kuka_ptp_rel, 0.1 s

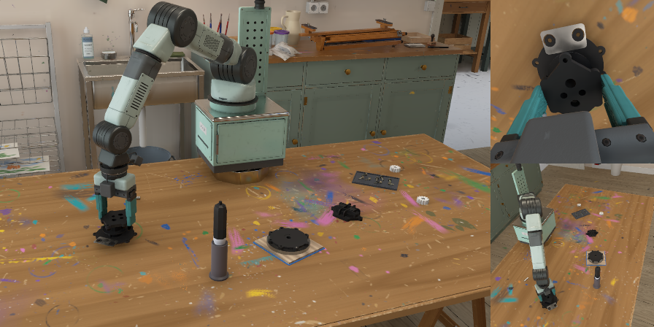R joints 48 58 -8 90 13 33 -23, 316 -459 66, 0 0 -100, -64 -77 0, 73. Camera 1626 -619 775, -86 34 -39, 35 94 4

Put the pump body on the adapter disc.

PTP_REL {A1 -2.00, A2 -1.37, A3 -0.99, A4 1.24, A5 1.15, A6 0.34, A7 3.58}
GRIP(60.0)
